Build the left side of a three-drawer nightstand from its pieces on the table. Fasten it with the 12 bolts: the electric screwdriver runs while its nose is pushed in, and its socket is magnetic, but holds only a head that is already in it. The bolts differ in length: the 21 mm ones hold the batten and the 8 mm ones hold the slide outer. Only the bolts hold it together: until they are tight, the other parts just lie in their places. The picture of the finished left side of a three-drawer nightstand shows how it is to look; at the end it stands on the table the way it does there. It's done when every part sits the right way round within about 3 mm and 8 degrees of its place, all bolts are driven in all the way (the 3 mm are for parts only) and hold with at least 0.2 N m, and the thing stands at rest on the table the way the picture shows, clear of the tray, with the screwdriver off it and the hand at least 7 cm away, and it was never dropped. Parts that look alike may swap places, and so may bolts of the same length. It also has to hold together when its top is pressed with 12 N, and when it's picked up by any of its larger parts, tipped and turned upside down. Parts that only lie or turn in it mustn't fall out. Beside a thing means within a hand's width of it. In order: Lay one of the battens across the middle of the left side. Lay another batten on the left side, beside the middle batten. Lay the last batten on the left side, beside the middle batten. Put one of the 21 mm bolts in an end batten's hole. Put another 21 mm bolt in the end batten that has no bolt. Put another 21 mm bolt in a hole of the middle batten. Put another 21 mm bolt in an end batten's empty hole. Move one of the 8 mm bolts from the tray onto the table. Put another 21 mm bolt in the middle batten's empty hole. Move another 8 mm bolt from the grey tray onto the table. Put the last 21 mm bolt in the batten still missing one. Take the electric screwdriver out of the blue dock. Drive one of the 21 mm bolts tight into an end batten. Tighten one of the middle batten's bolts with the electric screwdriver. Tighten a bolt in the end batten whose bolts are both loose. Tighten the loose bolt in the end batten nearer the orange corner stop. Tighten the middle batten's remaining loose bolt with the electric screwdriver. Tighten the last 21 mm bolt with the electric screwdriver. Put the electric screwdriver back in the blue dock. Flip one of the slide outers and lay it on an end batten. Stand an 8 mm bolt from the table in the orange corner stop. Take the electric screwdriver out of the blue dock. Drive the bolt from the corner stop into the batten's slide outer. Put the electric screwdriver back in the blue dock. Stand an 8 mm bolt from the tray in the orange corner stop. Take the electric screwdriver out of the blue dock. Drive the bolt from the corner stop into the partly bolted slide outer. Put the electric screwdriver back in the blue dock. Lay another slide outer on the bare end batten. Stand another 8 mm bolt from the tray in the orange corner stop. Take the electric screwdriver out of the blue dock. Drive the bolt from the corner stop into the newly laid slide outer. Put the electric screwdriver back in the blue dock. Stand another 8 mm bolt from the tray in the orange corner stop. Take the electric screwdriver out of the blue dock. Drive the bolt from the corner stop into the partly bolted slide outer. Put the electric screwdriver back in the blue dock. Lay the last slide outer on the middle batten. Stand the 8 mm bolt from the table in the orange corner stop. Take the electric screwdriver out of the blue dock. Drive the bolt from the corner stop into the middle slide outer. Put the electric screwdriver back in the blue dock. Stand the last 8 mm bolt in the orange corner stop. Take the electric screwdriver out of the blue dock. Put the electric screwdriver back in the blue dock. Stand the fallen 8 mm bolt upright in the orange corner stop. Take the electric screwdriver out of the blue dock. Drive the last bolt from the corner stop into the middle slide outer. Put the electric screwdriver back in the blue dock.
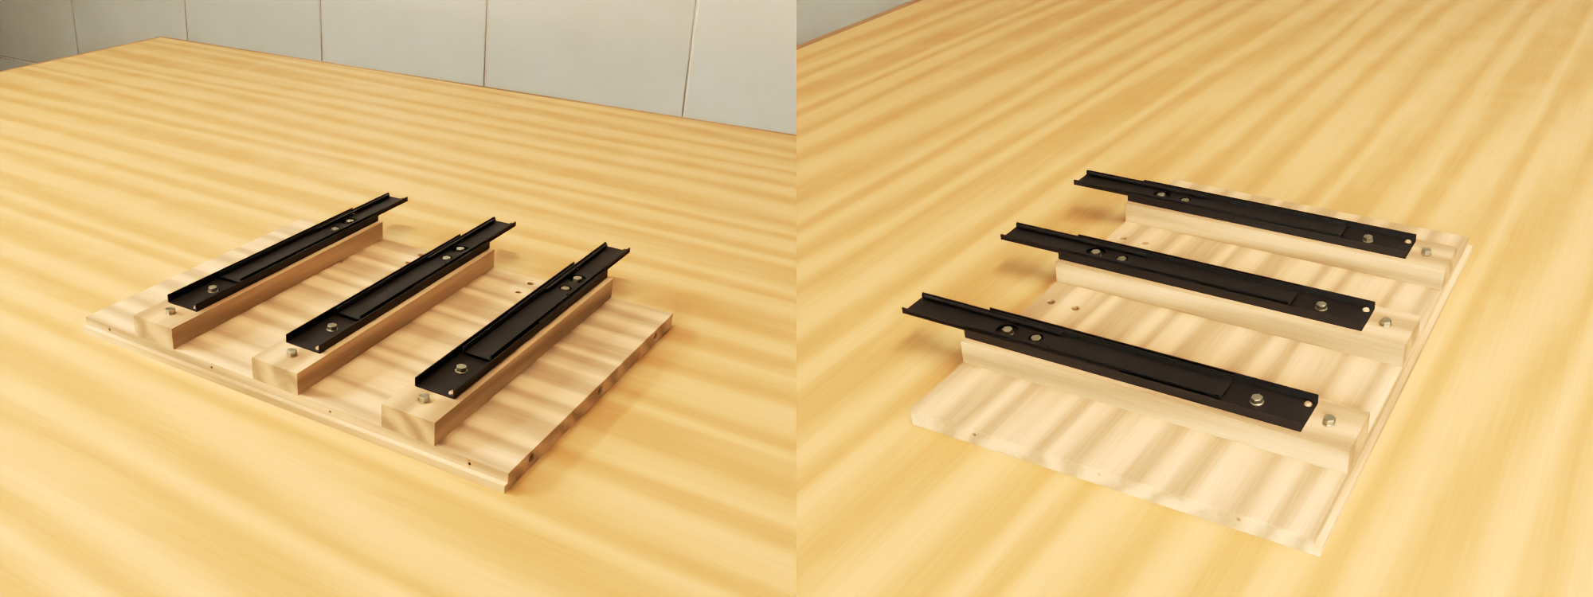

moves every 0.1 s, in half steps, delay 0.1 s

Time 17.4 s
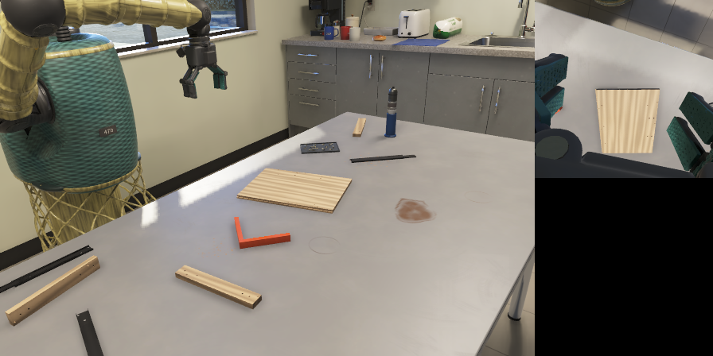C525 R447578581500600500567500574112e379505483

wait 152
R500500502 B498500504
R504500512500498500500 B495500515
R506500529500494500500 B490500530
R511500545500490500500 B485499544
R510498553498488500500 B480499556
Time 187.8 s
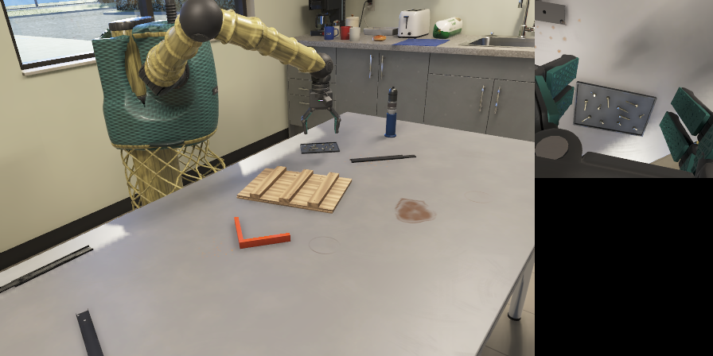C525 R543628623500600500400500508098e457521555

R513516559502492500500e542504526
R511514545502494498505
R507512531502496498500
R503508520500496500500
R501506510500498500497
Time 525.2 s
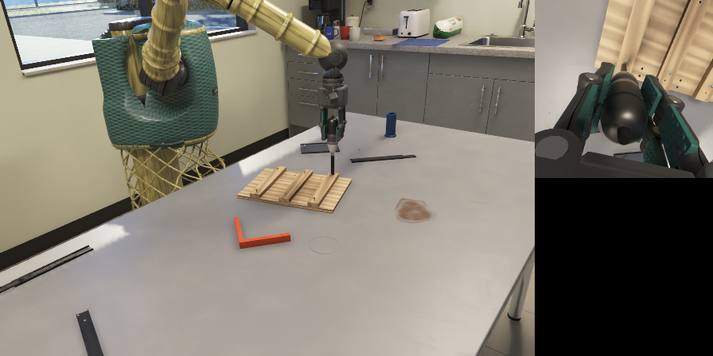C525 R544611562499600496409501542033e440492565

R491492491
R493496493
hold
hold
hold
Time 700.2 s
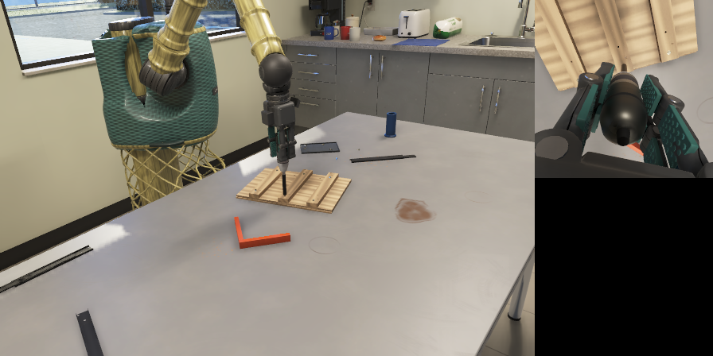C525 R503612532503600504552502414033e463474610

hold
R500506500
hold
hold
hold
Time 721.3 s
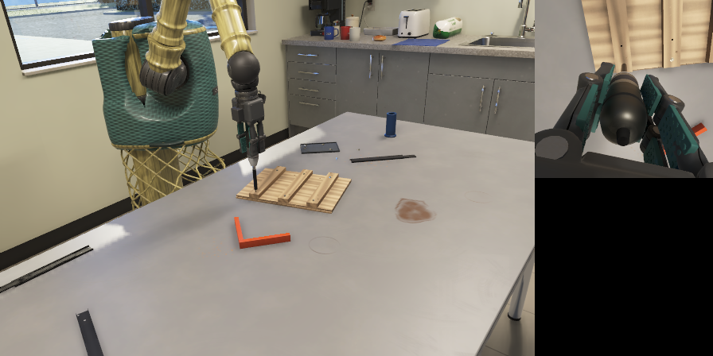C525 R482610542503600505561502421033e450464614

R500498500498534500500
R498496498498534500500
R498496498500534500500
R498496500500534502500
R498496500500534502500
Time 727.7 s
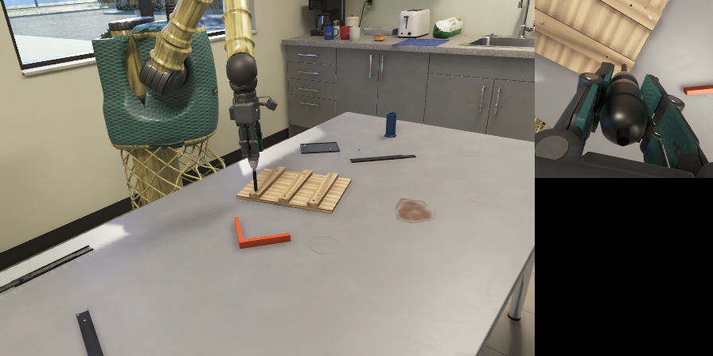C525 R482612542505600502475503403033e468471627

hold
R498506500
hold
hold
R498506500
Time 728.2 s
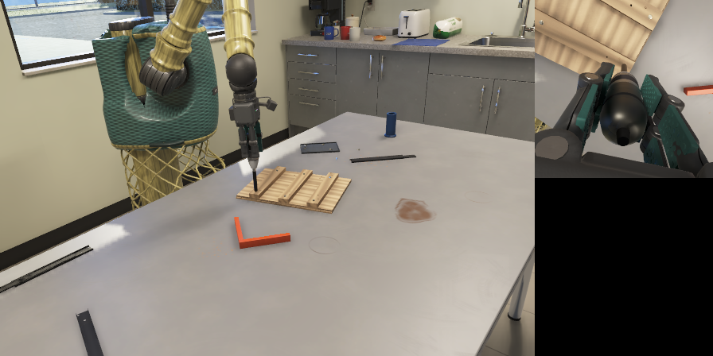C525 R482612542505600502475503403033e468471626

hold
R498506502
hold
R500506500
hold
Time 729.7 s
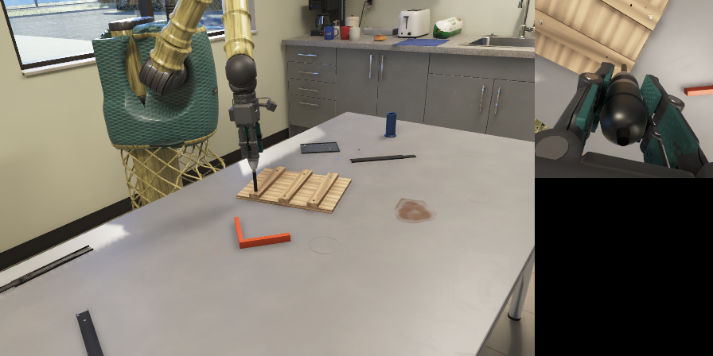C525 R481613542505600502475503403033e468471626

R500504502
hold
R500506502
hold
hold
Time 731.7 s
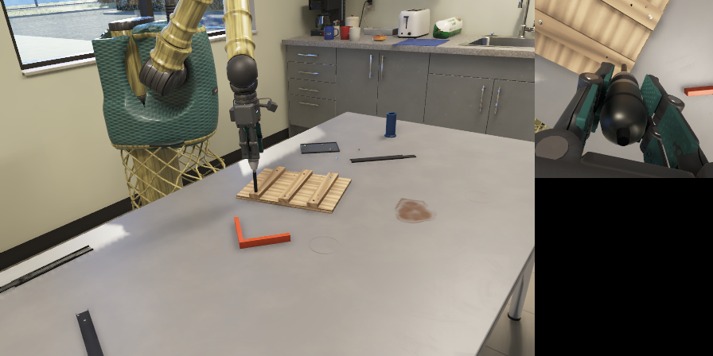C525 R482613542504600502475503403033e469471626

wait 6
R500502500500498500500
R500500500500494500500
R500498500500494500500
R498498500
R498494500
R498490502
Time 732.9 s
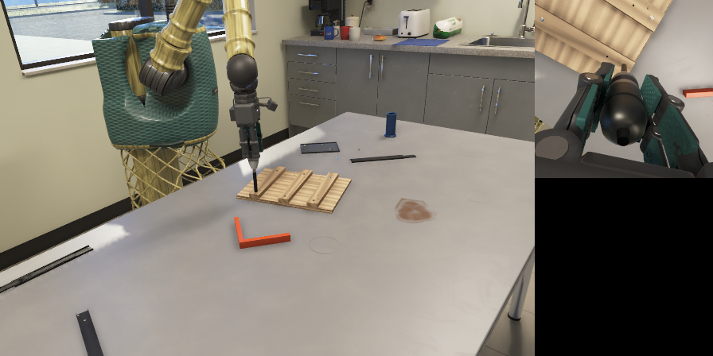C525 R482613542505600502479503402033e467471626

R500486502
R498484502
R500488500
R500494500
hold
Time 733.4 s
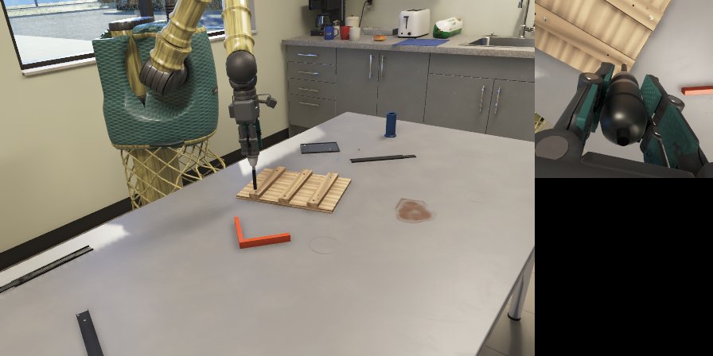C525 R481610542504600502478503402033e467470627

hold
hold
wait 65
R500492502498498500500
R500484502498496500500
R505474507500488500500
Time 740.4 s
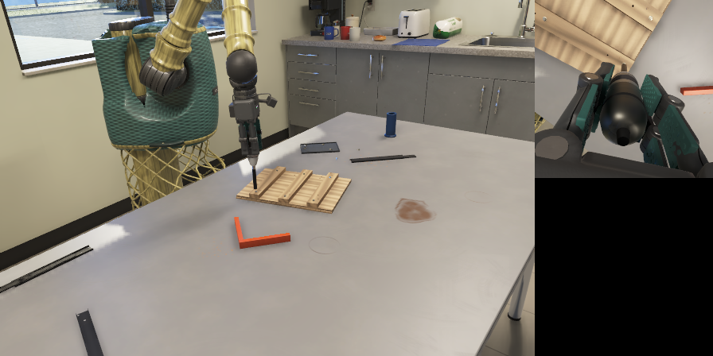C525 R482609542504600501479502402033e467470628

R512468512500480500500
R521464521500470500500
R533460532500462500500
R543456542500452500500
R552458551500444500500
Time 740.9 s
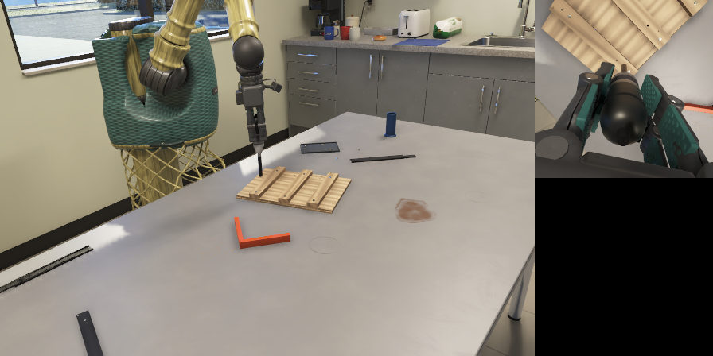C525 R489599549503600502512502401033e461464636

R559462556502440500500
R561466558502436500500e466480517
R567472559500436500500
R574476564500438498500
R577480570502438500500
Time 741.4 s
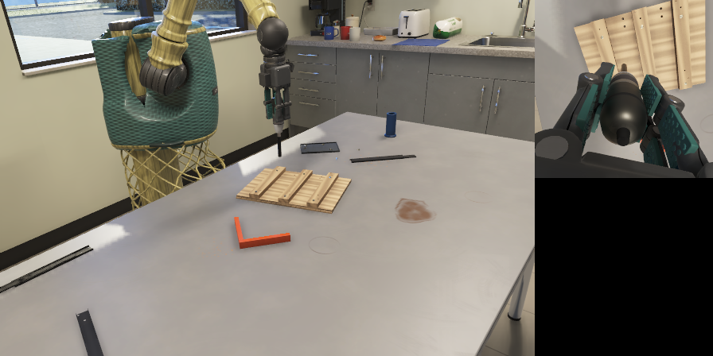C525 R507591565501600504566502425033e455460643

R576480568502438500500
R576480566502440498500
R578484567502440498500
R581486569502440500500
R583488569500440500500
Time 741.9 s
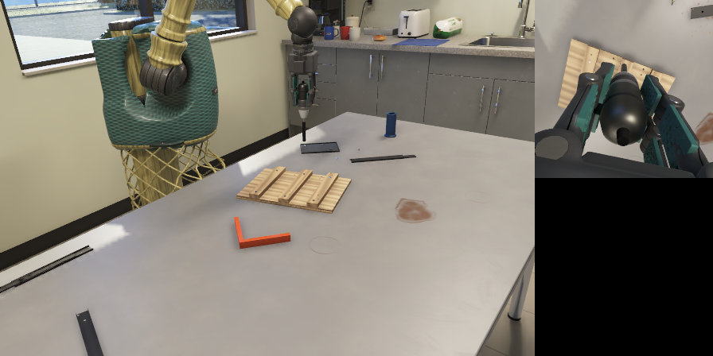C525 R528587584498600504597503474033e455460645

R580490567500442498500
R578490567502442498500
R579490571502442500500
R581494573502442500500
R581496573502442500500
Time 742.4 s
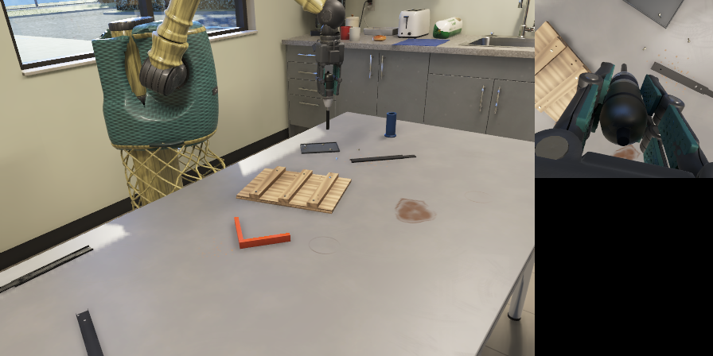C525 R551585603496600503595503530033e461463644

R579494571502442498500
R577494570500440498500
R575492568500440498500
R575494570502442500500
R577496570502440500500
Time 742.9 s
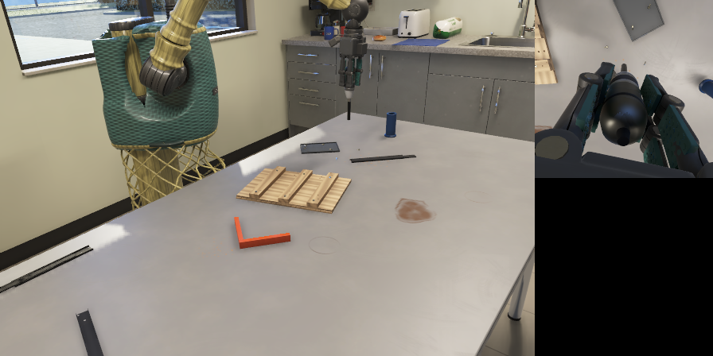C525 R572584623494600501564503577033e471470643

R580500567500440498500
R580502567500440498500
R576504568502438500500
R572504564502438500500
R572504562502438498500
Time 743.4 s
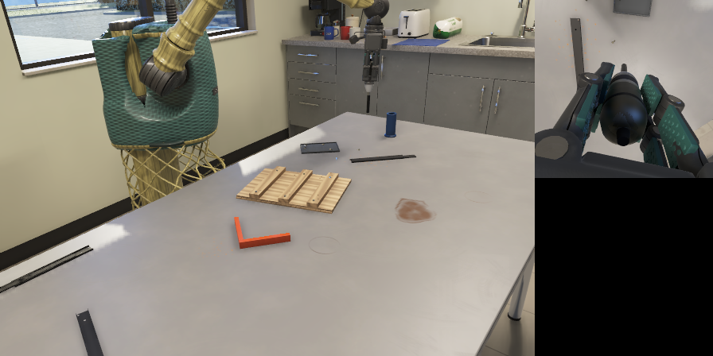C525 R594585641494600498509502600033e485482643

R572504564502438498500
R570510563500436498500
R567516557500436498500
R558514552502440500500
R549512545502446500500
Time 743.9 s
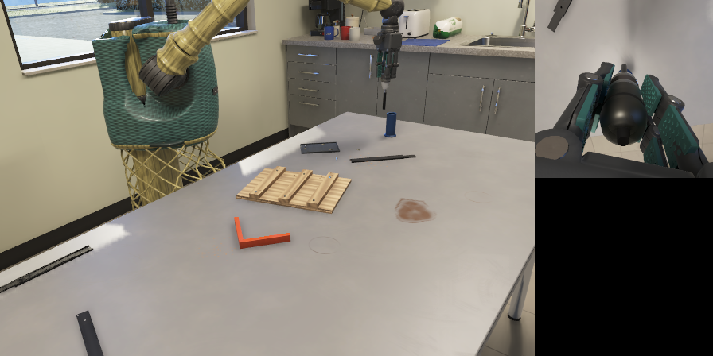C525 R611587656496600496456502590033e497494644

R537508533500456498500
R527506522500466498500
R516504516500474498500
R510504511500482500500
R505500507
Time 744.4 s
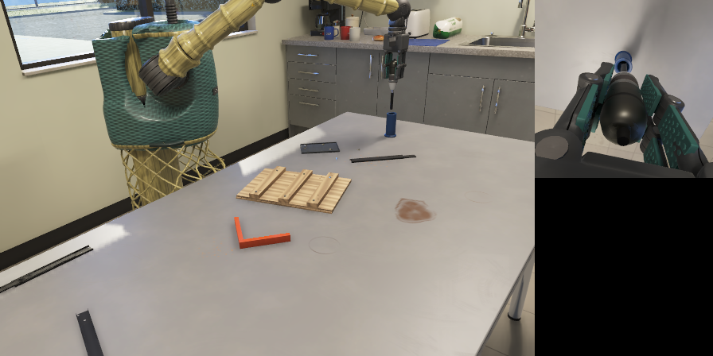C525 R619590663497600495427501568033e505505647

hold
hold
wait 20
R500498500
R500504500
R498514500500498498500
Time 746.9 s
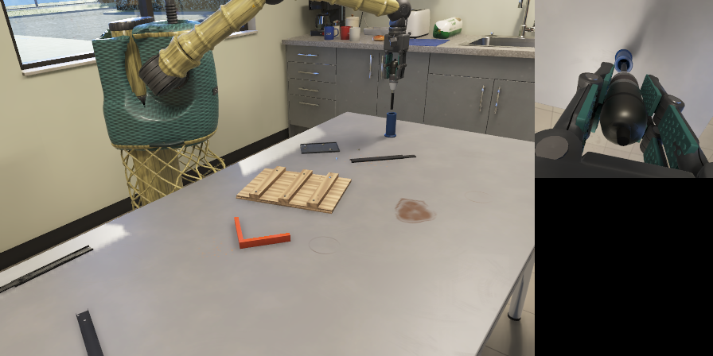C525 R620590664497600495426501568033e505506647

R498528502
R500540502e509516491
R503554504
R505560503
R502556502
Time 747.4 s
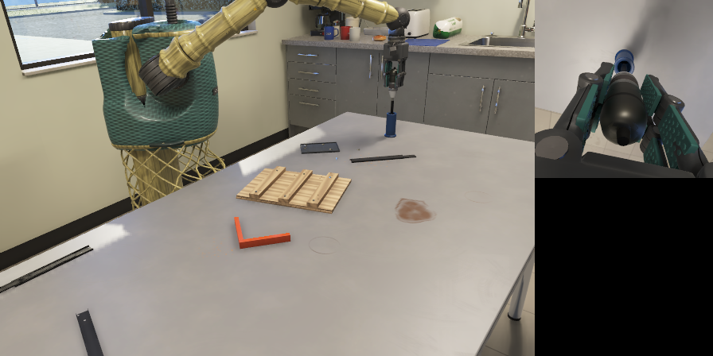C525 R620600664498600495426502567033e507509646

R500546500
R498532500
R498520500
hold
hold
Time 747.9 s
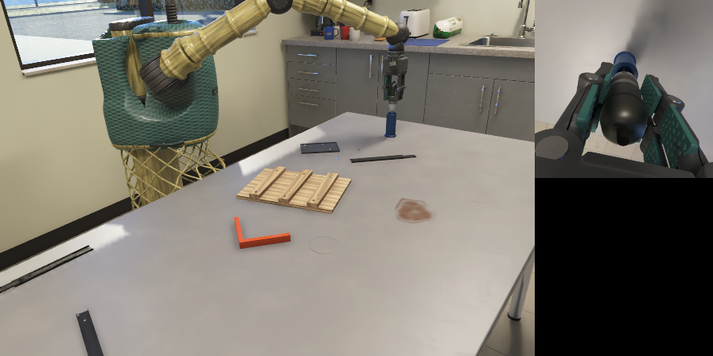C525 R620612664498600495426502567033e510514646

hold
hold
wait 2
R498500500
R498504500
R498508500
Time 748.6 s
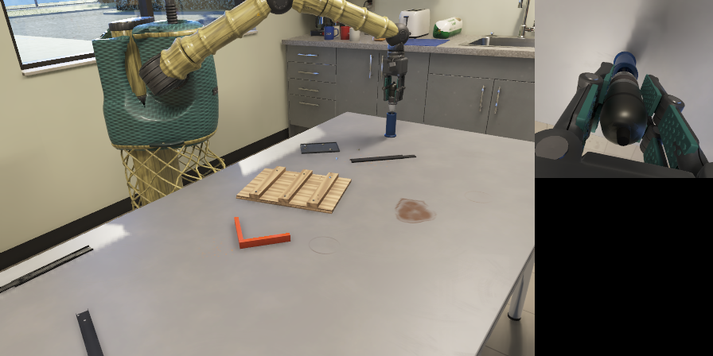C525 R620612664498600495426502567033e510514646

R500510500
R500508502
R498508502
R498508502
R498508500
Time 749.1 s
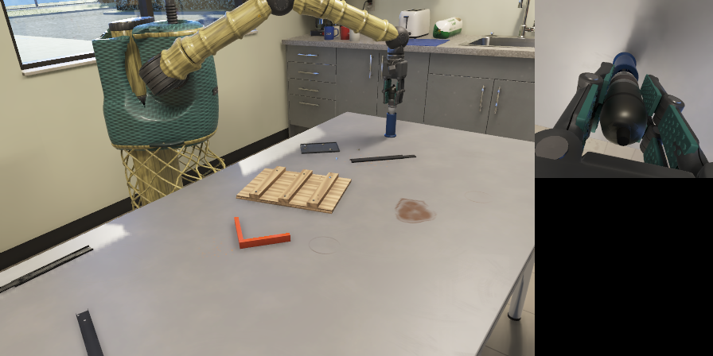C525 R620616664498600495426502567033e511515646

R500498500
R500494502
hold
hold
hold
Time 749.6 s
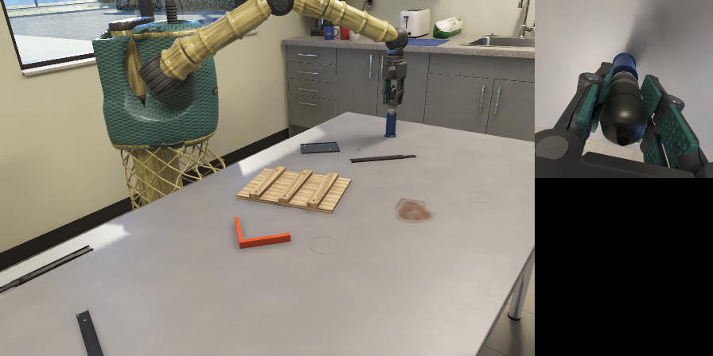C525 R620616664498600495426502567033e511515646

hold
hold
hold
R500498502502500500517
hold
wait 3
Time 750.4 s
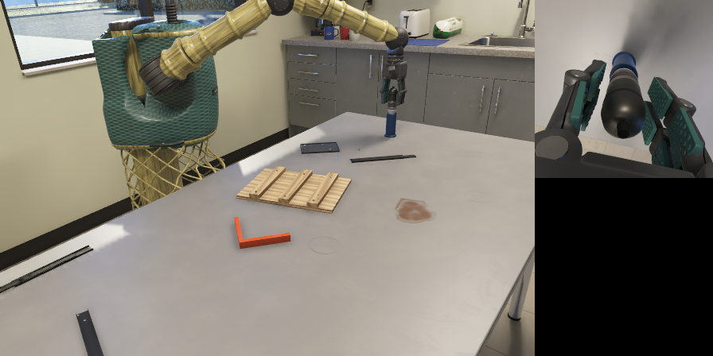C525 R620616665498600496426502567050e511515646

R498494500
R498484500
R498468498
R500456498500500500506
R500442500
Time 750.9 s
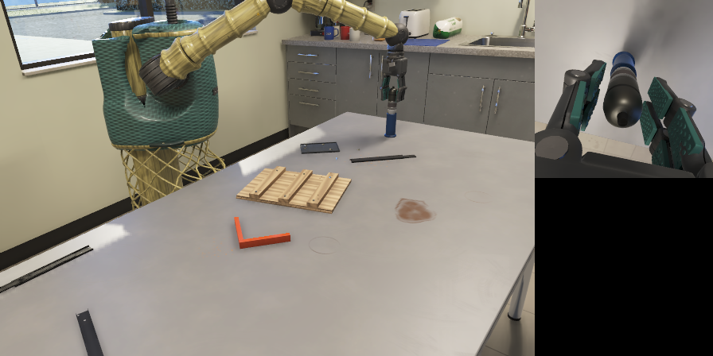C525 R620610664498600496426502567050e509512645

R500434502500500500512
R501432504
R499444506
R501460504
R502472502
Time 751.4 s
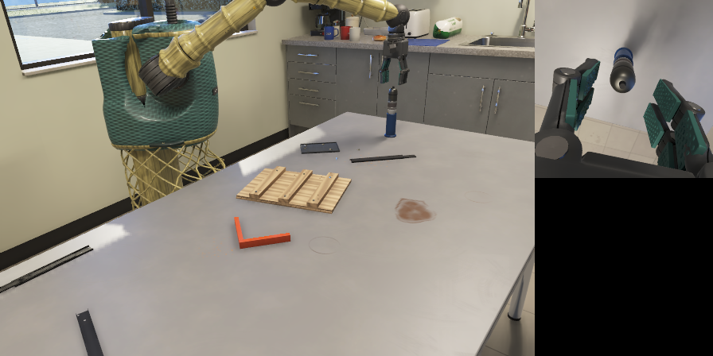C525 R620594665499600496426502567062e506506647

hold
hold
hold
hold
hold
R498498500
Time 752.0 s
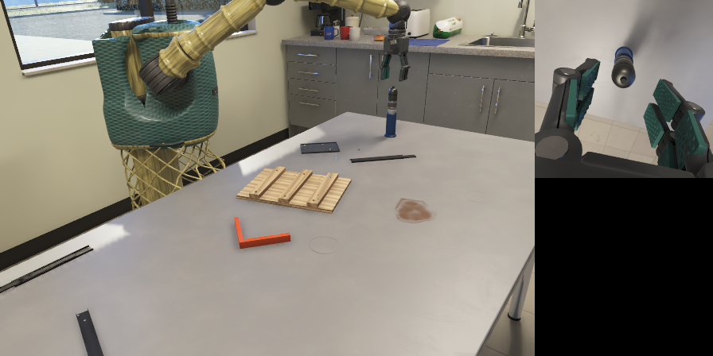C525 R620592665498600496426502567062e506506647

hold
hold
R500500500
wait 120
R500498498500498500500
R497496496500494500500
R493492491500486500500
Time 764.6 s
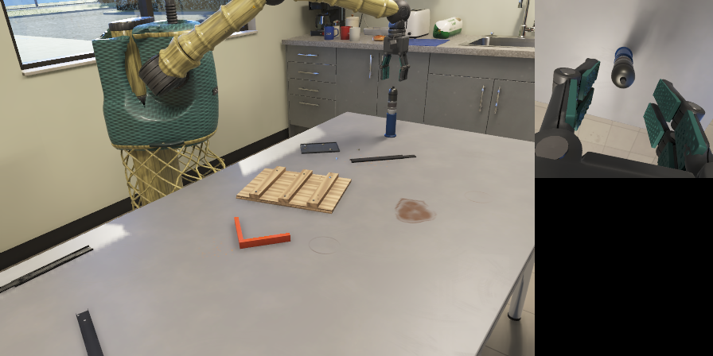C525 R620592665498600496425502566062e505506646

R486488484500478500500
R480484475500468500491
R473484466502458500500
R466486460502450500488
R457488452500444500500
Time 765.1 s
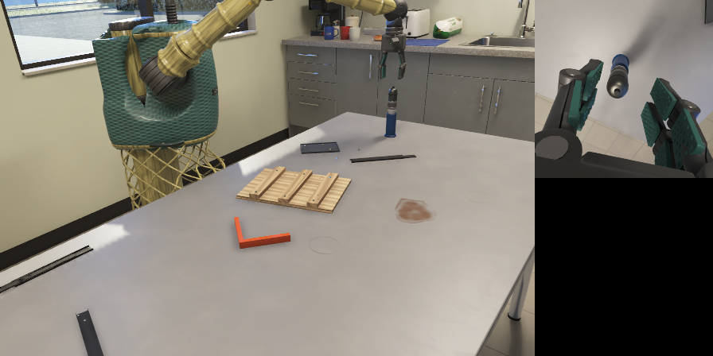C525 R615589658500600496409501541050e500499636

R452490444500438500497
R450498436502436502500e461484409
R450506432502436502500
R450516431502438502500
R446522433500436502497
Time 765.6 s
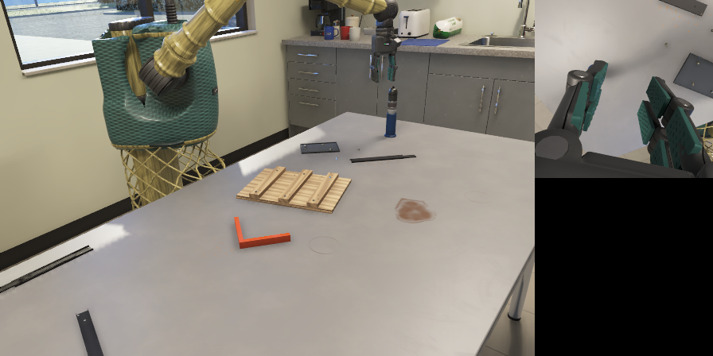C525 R601589641502600498402501482047e488494612

R446528433500436502500
R448534433500436502500
R450544434500438502500
R451552438500440502500e468534416
R454558444500440502500
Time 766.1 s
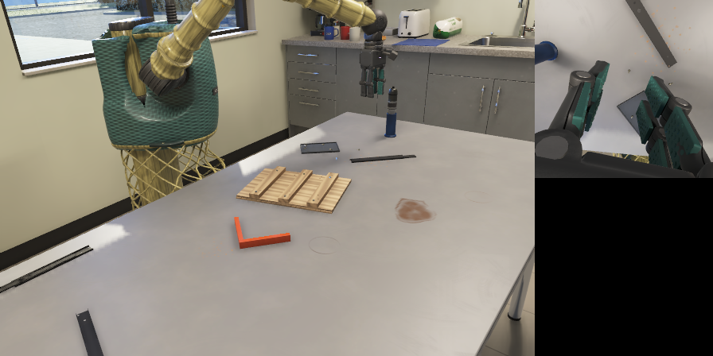C525 R587599623501600499430500429044e477499589

R458562447500442502500
R463568451500446502500
R467574454500450502500
R470582460500456502500
R475590467500460500500
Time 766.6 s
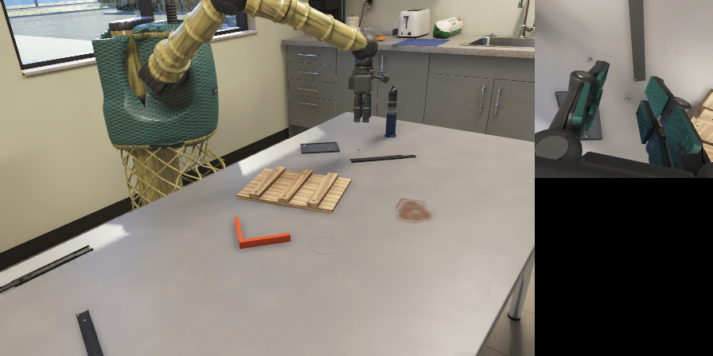C525 R576618609500600500475500403044e473511573

R478586477500468500500e504548469
R484574484498476500500
R490560489500482500500
R493548493500486500500
R495536497500492500500
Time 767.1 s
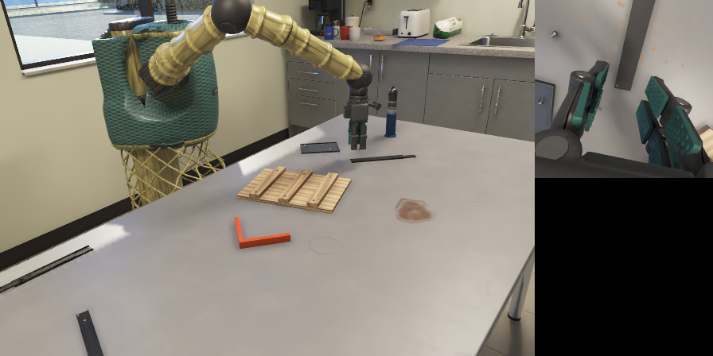C525 R572639603499600500500500400044e474521567

R498522500500494500500
R498510500
hold
hold
R500498502
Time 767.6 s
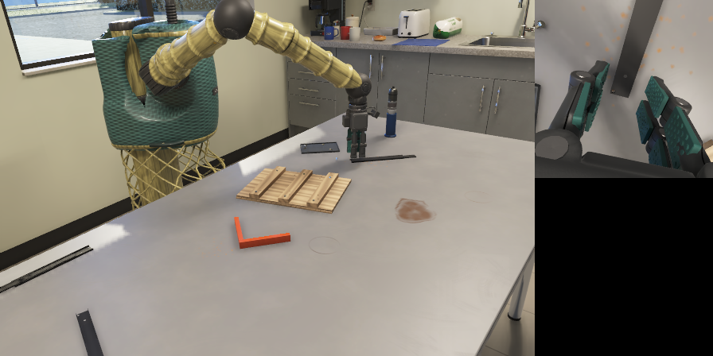C525 R571643603499600500504500400044e475523567

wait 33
R498500500
R498502500
R500506500
R500508502
R500508502
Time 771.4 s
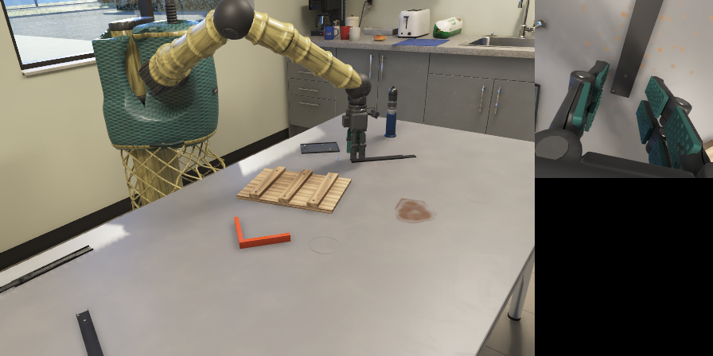C525 R571644603499600500504500400044e475523567

R500508500
R500508500e501508496
R500508500498498498500
R500510500
R500510502500500500500
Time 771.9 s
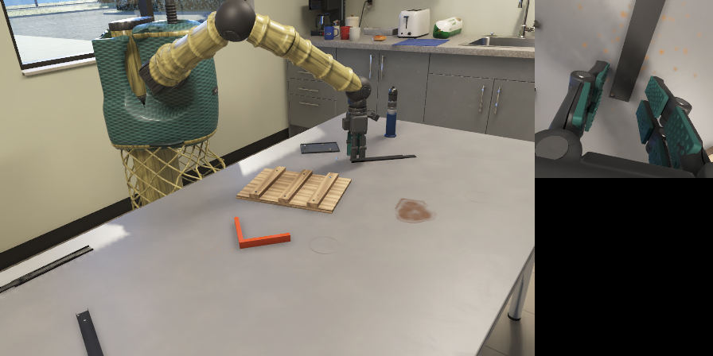C525 R571646603500600500505500400044e476524567

R500508502
R500508500
R500510500
R500508502
R500506502
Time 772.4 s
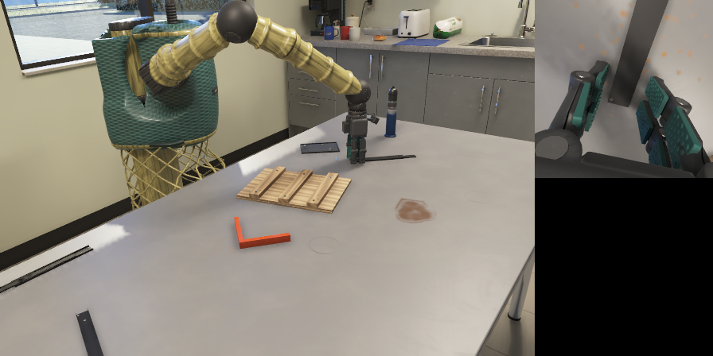C525 R572649603500600500505500400044e477526567

hold
R500498500
hold
hold
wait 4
R500500502500500500496
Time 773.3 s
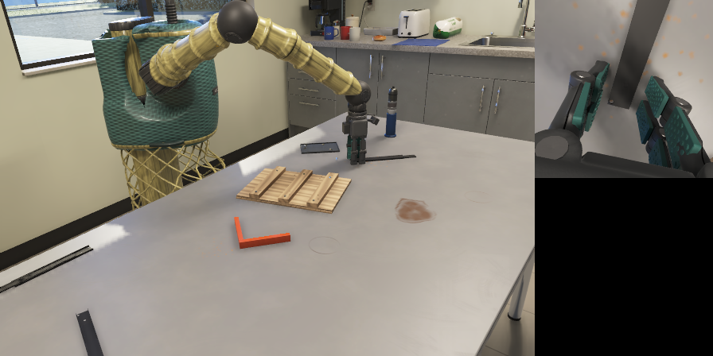C525 R572649603500600500505500400044e477526567

hold
R500498502500500500477
hold
hold
hold
R500498502500500500492
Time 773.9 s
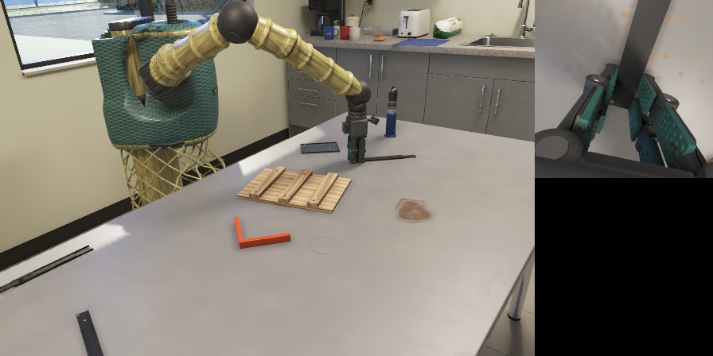C525 R572649603500600500505500400025e477526567

hold
hold
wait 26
R500494500
R500486500
R500472502500502500500
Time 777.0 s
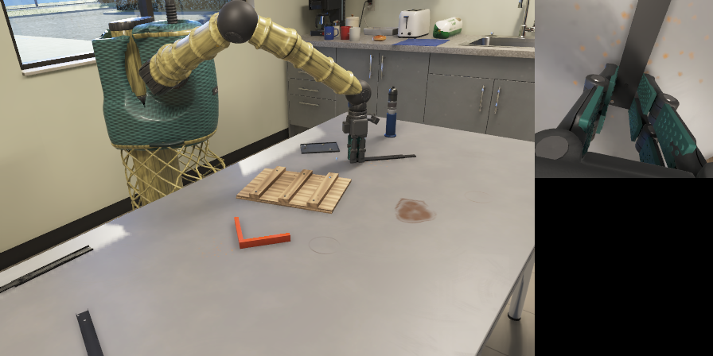C525 R572648603499600500505500400025e477525567

R498452502500504502500
R498432502499506508500
R501414504500510512500
R503406506500516516500e496468517
R503398504501522520500
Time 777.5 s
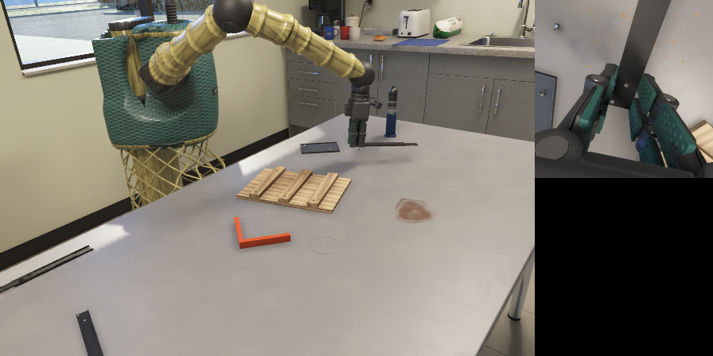C525 R572629604491600500496500400025e474517570

R503396504504528528500
R507394509507532533500
R512400510509536537500
R513410508512542541500
R516422510516544542500e544530526
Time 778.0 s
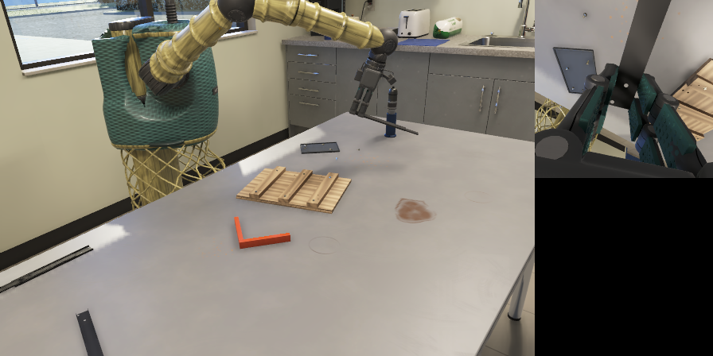C525 R574601605464592515464501407025e481513579

R518438512522546541500
R520452513526546541500
R520462515530546538500
R521472517533548536500
R518480516535548531500
